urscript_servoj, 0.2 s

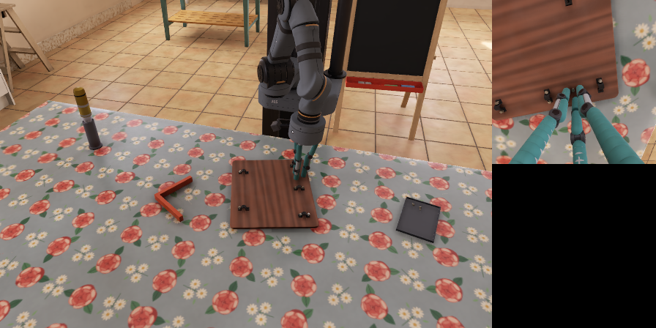R joints 4 -37 22 125 -16 41 -110, 466 135 27, 1 -7 -100, -67 -74 4, 18. Torso joints 627. Base. Camera 1396 269 766, -76 -25 -60, -31 95 -1
servoj([0.0618, -0.6455, 0.3799, 2.1807, -0.2808, 0.7104, -1.9226])
rq_move(220)
set_torso([0.627])
set_base([0.000, 0.000, 0.0000])

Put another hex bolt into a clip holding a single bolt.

rq_move(240)
